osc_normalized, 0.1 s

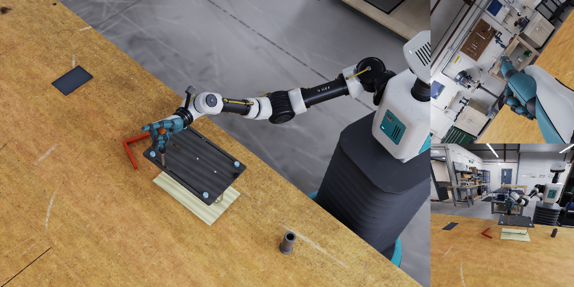R 781 -313 371, 52 85 7, 85 -53 3, 0, tips 55 100 78, 22 31 65, 5 28 63, -11 30 66, -28 38 71. Base. Camera 1193 520 1703, -35 -47 -81, -84 54 5

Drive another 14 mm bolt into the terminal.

[0.001, 0.001, -0.014, 0.000, 0.000, 0.000, 1.00, 0.000, 0.000, 0.000, 0.000, 0.000, 0.000, 0.000, 0.000, 0.000, 0.000, 0.000, 0.000, 0.000, 0.000, 0.000, 0.000, 0.000, 0.000]
